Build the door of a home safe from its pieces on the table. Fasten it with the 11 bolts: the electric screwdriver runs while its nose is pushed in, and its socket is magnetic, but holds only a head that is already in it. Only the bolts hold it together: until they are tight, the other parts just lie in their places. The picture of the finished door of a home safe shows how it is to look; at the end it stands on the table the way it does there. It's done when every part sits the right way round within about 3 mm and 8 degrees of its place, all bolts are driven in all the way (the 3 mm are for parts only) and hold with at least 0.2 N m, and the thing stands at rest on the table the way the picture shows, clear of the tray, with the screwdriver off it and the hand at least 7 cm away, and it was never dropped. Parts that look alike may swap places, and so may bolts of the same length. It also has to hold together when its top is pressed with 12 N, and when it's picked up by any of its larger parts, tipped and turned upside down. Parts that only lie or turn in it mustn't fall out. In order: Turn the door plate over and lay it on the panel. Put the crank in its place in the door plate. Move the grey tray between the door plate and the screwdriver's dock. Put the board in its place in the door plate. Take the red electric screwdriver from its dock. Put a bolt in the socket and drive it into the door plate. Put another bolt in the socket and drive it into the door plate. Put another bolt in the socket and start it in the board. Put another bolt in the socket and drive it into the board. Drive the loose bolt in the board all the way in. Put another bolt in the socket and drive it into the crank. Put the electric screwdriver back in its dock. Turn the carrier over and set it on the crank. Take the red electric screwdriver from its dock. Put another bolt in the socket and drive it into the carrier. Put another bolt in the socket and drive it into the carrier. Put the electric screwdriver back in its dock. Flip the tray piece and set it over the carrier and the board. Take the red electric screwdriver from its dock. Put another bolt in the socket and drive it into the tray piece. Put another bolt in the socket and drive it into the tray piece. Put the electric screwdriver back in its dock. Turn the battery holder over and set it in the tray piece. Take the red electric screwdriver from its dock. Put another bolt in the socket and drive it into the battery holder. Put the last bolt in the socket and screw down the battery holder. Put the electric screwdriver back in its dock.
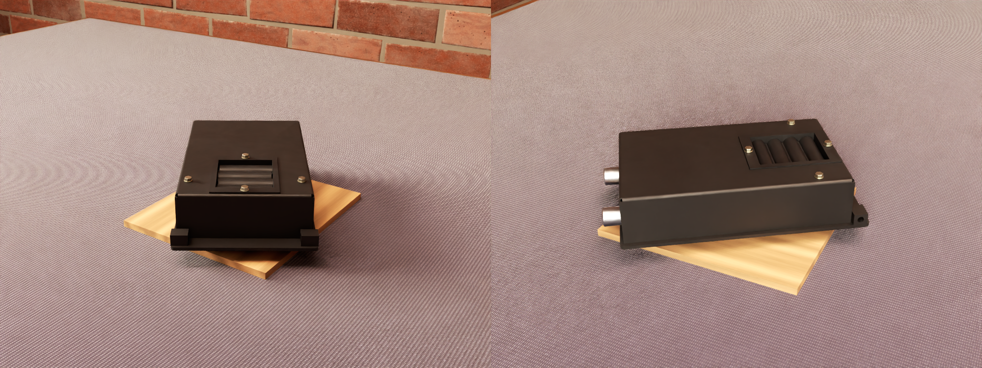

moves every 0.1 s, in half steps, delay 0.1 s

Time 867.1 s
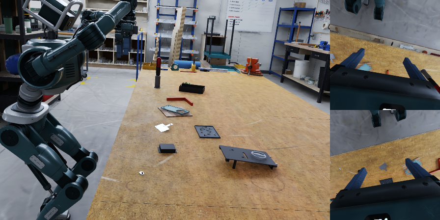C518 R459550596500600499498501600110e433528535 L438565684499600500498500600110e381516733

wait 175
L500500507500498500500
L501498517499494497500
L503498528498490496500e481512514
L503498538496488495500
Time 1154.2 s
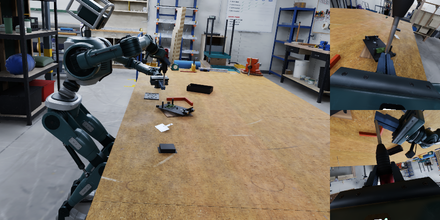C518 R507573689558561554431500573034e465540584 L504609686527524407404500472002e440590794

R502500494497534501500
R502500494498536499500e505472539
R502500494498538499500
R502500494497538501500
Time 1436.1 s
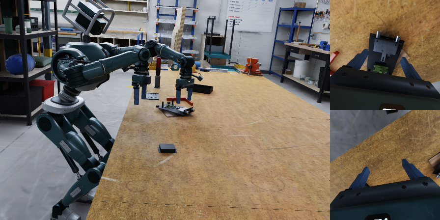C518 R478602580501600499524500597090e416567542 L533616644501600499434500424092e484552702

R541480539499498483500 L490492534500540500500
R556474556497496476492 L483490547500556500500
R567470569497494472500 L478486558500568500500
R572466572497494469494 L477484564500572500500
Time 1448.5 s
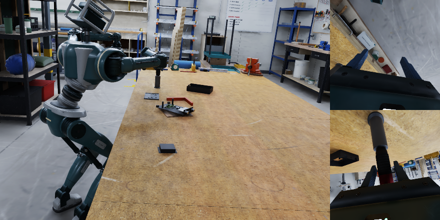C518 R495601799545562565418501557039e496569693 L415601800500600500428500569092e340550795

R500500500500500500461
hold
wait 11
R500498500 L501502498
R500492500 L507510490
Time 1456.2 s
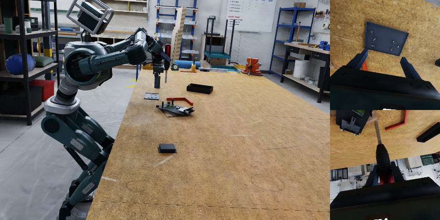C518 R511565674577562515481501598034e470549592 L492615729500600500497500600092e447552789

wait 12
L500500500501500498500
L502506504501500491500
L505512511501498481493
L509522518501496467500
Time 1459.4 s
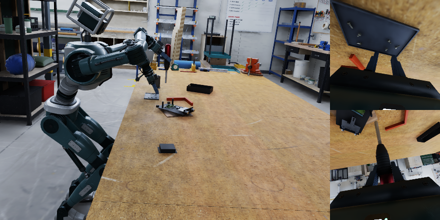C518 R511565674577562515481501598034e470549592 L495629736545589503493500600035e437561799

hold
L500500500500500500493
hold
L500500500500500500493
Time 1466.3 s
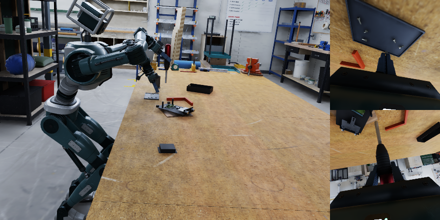C518 R511565674577562515481501598034e470549592 L496627733544590497484511598002e437562799

L509476451443450513500
L508476445438446517500
L508480445440448522500e500506500
L507480450442452526500
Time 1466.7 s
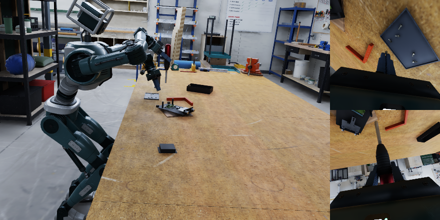C518 R511565674577562515481501598034e470550592 L498621721538588471443547567002e437563799

L505480448442450529500
L507480447442450536500
R498498506 L507482447445452540500
R496500514 L505480448448456542500
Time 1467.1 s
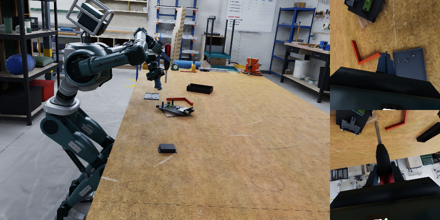C518 R511565674577562515481501598034e470550592 L499617710532581451416549524002e438565799

R493500529 L505478448448458545500
R490500544 L507478447451460549500e519508489
R488504547501502498500 L508480448458468544500
R488508543 L509482446470476535500
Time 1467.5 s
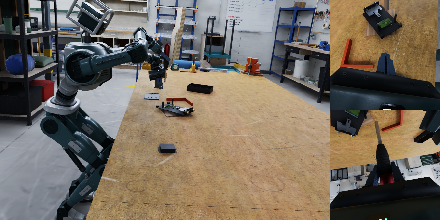C518 R509566681577562514481501598034e471548598 L501612699524568431403517482002e441568797

R492514531 L510486452481486521500
R495518518 L511488462491494511500
R496516509 L509492472
R499510504 L506496480
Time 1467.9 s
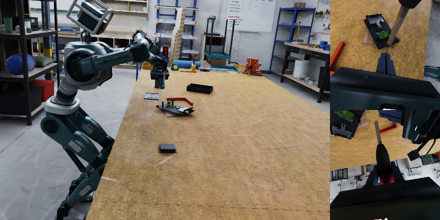C518 R508569687578561514482501598034e473548605 L503610689521563425404500472002e448569792

L502498489
L501498496
L500498500
hold
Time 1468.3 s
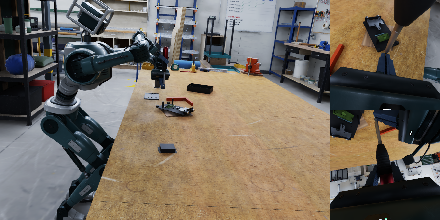C518 R508570687578561514482500598034e473549605 L503609687521563425404500472002e450568790

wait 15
R498500499
R498504499
R498508499
R500508500
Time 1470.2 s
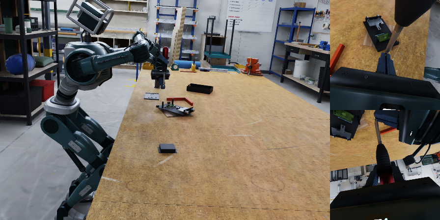C518 R508571687578561514481501598034e473549605 L503609687521563425404500472002e450568790

R500506500
R498506499
R498506499
L500498500498498499500
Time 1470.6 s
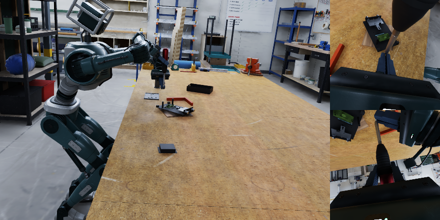C518 R508573687578561514481500598034e473550605 L503609687521563425404500473002e450568790

hold
hold
hold
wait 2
R500506500
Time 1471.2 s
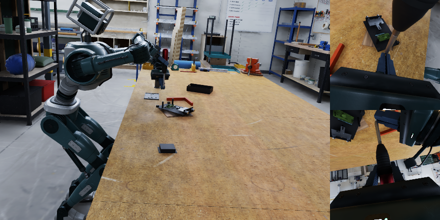C518 R508573687578561514482500598034e473550605 L503610687522563425404500472002e450568790

R500508500
R498510499
R498510499
R500510500
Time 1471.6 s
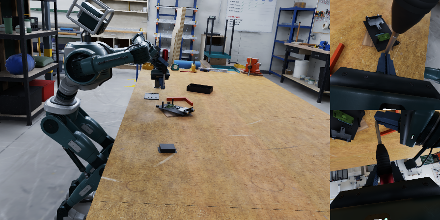C518 R508574687578561514482500598034e474550605 L503610687522563425404500472002e450568790

hold
R500508500
hold
R500502500
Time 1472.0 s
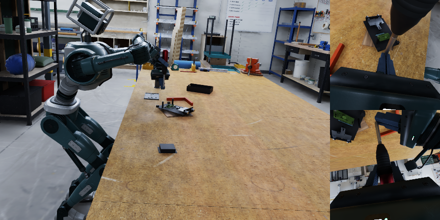C518 R508575687578561514482501598034e474550605 L503610687522563426404500472001e450568790

R498500499
hold
hold
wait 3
L500498500500500500514
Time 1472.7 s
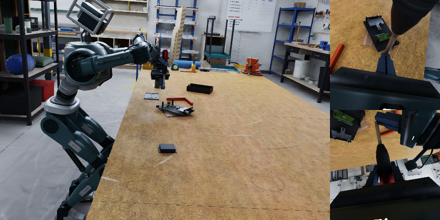C518 R508574687578561514482500598034e474550604 L503610687522563425404500472002e450568790

R499502502 L500498500500500500510
hold
hold
R497496501502500501500
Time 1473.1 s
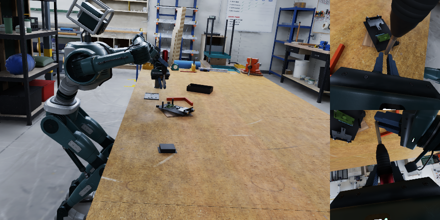C518 R508575687578561514482501598034e474550605 L503609687522563425404500472012e450568790

hold
hold
hold
R498496499
R498494499
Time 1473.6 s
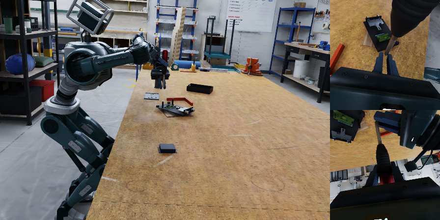C518 R507575687578561515482500598034e474551605 L503609687522563425404500472012e450568790

R500490500 L500500500497500501500
R501482498 L500498500492500497500
R506478492 L501494503484498494500
R517482471 L498488503475498491500
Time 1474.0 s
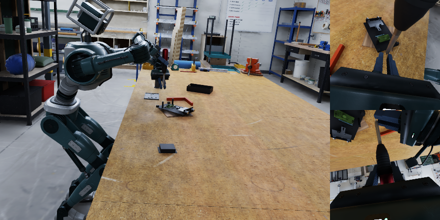C518 R508572686577562514482500598034e473549604 L504609688524558422404500471012e448570792

R529492449 L498486503469498489500
R538506432 L499484504467498488500
R541516420 L498482506467496488500
R546522413 L498484506467496488500
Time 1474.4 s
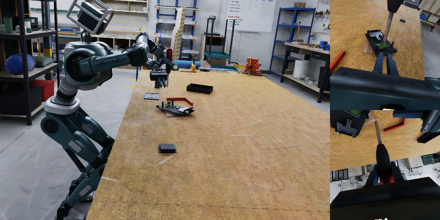C518 R515572675578561515481500598034e471551595 L503606689529538412405502470012e443578796

R549522408 L498484506467498488500
R550522406 L498484506469498489500
R550520406 L500484507471496490500
R551522405 L498488506477496492500
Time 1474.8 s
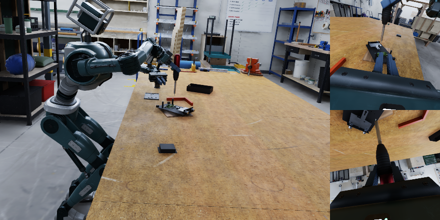C518 R527578652577562515481500598034e463560573 L503602690534511407406502466012e434595797

R548524410 L499494504486498493500
R538530425
R527538446
R514540471 L500498500
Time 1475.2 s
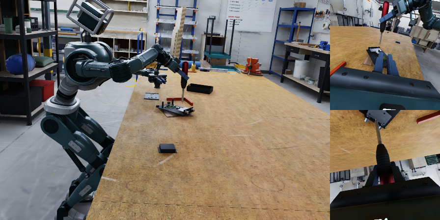C518 R536585636577562515481500598034e456566564 L503601691535504406406503465012e432600797

R505538489
R500526500 L500500500
R500512500
R500502500
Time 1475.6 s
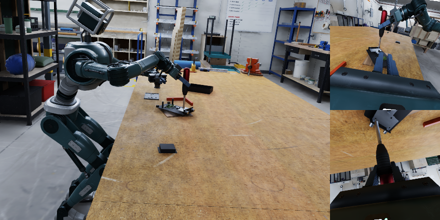C518 R537591634578561515481500598034e455569563 L503601691535504406406503465012e432600797

hold
hold
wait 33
R500500500
R502502501
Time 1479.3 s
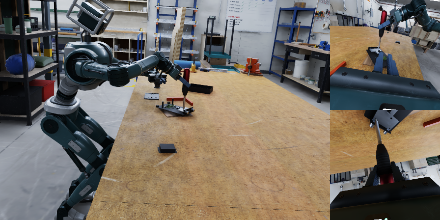C518 R537591634577562515482500598034e455569563 L503601691535505406406503465012e432600797

R502504501
R499504502
R497504501
R498504499
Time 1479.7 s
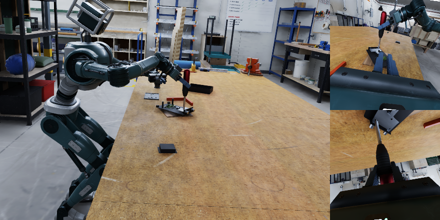C518 R537592634578561514482500598034e455570563 L503601691535505406406503465012e432600797

R500506500502500501500
R500506500
R500498500500500500500
hold
hold
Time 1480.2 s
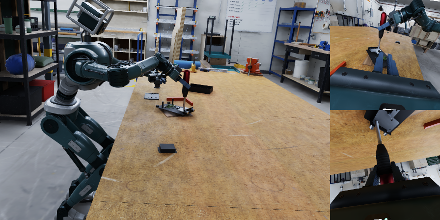C518 R537593634577562515482500598034e455570563 L503601691535505406406503465012e432600797

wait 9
R501500498
R501502498
R500502500
R499502502
R498502503
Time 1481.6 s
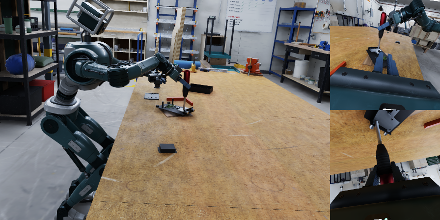C518 R537593634578561515482500598034e455570563 L503601691535504406406503465012e432600797

hold
R497502501
hold
R497502498502500501500
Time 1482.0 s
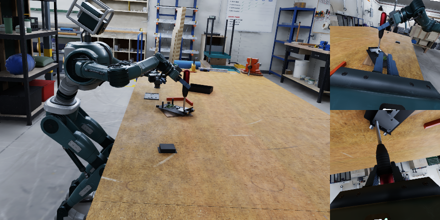C518 R537593634578561514482500598034e455570563 L503601691535504406406503465012e432600797

R499502497
hold
R501502498
R503500499
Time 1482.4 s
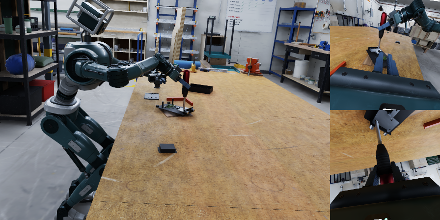C518 R537593634578561515482499598034e454570562 L503601691535504406406503465012e432600797

hold
R502500501
R499500502
hold
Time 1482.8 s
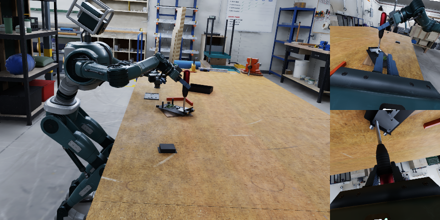C518 R537593634577562515482499598034e455570563 L503601691535504406406503465012e432600797

hold
hold
hold
Re505532503
hold
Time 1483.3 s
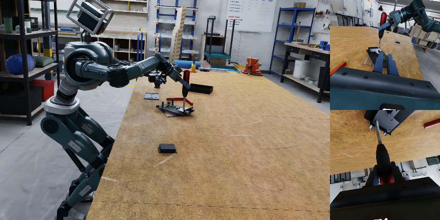C518 R537593634578561515482500598034e455573563 L503601691535504406406503465012e432601797

hold
hold
hold
R500504500
R500506500
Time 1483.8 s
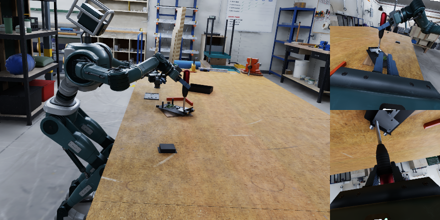C518 R537593634578561515482500598034e455574563 L503601691535505406406503465012e433601797

R500508500
R500510500
hold
R500510500
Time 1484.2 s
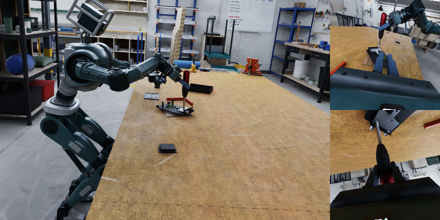C518 R537594634578561515482500598034e455574563 L503601691535504406406503465012e433601797

R500510500
R500510500
R500510500
R500510500
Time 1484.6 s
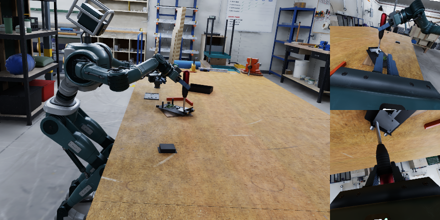C518 R537594634578561515482500598034e455575563 L503601691535504406406503465012e433601797

R500512500
hold
hold
R500512500
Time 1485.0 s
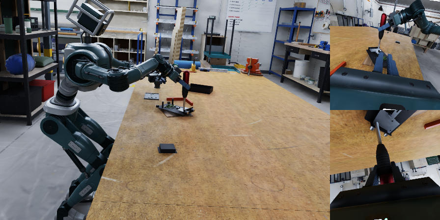C518 R537594634578561515482500598034e455575563 L503601691535504406406503465012e433601797

hold
hold
R500512500
hold
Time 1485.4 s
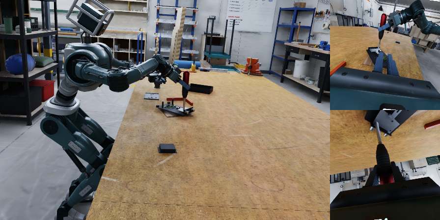C518 R537594634578561515482500598034e455575563 L503601691535504406406503465012e433601797

hold
R500512500
hold
R500512500
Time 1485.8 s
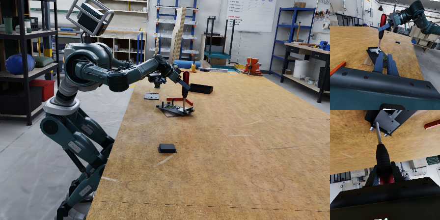C518 R537595634578560515482500598034e455575563 L503601691535504406406503465012e433601797

hold
R500512500
hold
R500514500
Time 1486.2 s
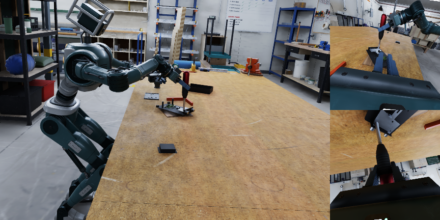C518 R537595634578560515482500598034e455575563 L503601691535504406406503465012e433601797

hold
hold
hold
hold
